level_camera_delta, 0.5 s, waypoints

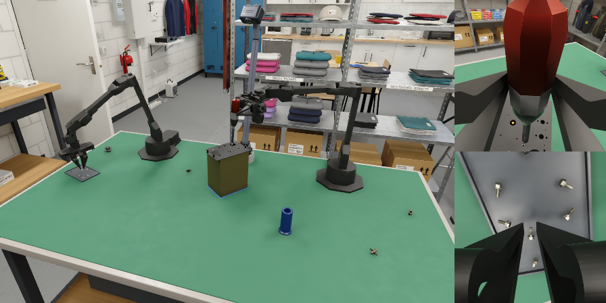R -700 718 1247, 0 100 3, -71 2 -71, 11. L 35 409 1149, -73 26 -63, -66 -4 75, 33. Camera 1507, 0 45 89, 100 0 0

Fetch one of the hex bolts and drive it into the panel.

R500500500500500500500 L501511500500500500495
